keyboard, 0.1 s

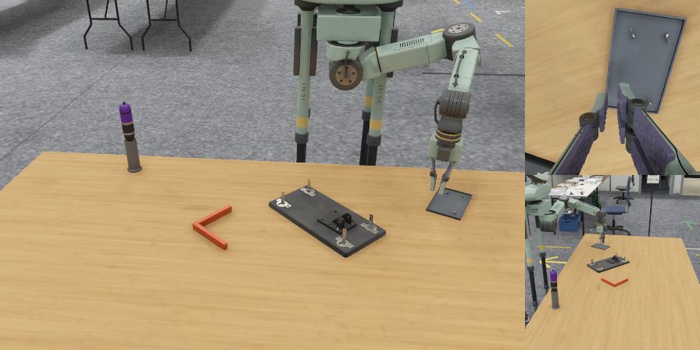R 491 719 1190, -1 100 0, 90 1 -43, 12. Base. Camera 788, 0 50 87, 100 1 0

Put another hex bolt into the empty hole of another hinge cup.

> d14 f3 w11 q6
